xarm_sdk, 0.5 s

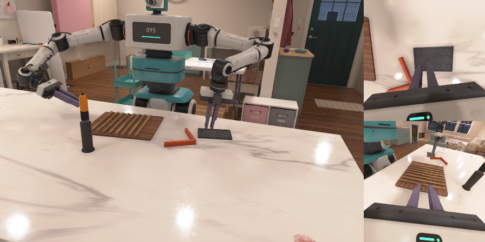R 450 -230 97, -22 87 -44, 97 24 0, 25. L 373 368 51, -6 -14 -99, -35 93 -11, 13. Base. Camera 1454 561 495, -89 -26 -37, -30 95 4
right.set_servo_cartesian([450.3, -230.4, 97.1, -180.0, -64.0, 103.9])
right.set_gripper_position(163)
left.set_servo_cartesian([373.0, 367.5, 50.5, -173.8, -5.8, -160.2])
left.set_gripper_position(86)
base.move(0.0, 0.0, 0.0)

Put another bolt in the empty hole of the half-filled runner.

right.set_servo_cartesian([450.3, -230.5, 97.0, -180.0, -63.9, 103.9])
left.set_servo_cartesian([354.6, 429.1, 25.6, -179.7, 1.9, -169.0])
